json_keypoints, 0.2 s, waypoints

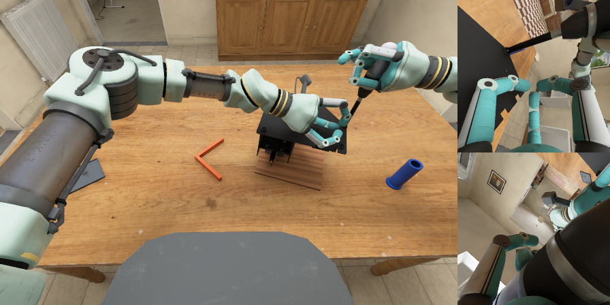R 541 -245 380, 34 94 -1, -94 34 -9, 2, tips 0 0 136, -7 -2 83, 12 -15 81. L 470 -277 247, -16 -93 -34, 9 -35 93, 13, tips 0 14 132, 13 -7 132, -13 -7 133. Base. Camera 103 -4 609, 63 -1 -77, -1 -100 0
{"right": {"points": [499.5, -357.8, 381.7, 551.0, -248.9, 381.3, 530.6, -241.4, 379.5], "thumb": [0.0, 0.3, 135.9], "index": [-6.8, -1.8, 83.0], "middle": [11.9, -15.1, 81.5]}, "left": {"points": [489.4, -165.5, 287.1, 471.3, -282.6, 262.0, 468.4, -271.0, 231.5], "thumb": [0.0, 14.1, 132.4], "index": [12.6, -7.4, 132.5], "middle": [-12.8, -6.7, 132.5]}, "base": [0.0, 0.0, 0.000]}

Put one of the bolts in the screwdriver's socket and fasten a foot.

{"right": {"points": [501.4, -358.0, 380.9, 551.3, -248.5, 380.1, 532.6, -241.7, 378.3], "thumb": [0.0, 0.4, 135.9], "index": [-0.1, 0.1, 22.2], "middle": [-19.1, 1.9, 18.5]}, "left": {"points": [489.9, -165.4, 286.9, 471.7, -282.5, 261.9, 469.0, -270.9, 231.1], "thumb": [0.0, 14.2, 132.4], "index": [12.7, -7.5, 132.4], "middle": [-12.7, -7.1, 132.3]}, "base": [0.0, 0.2, 0.001]}
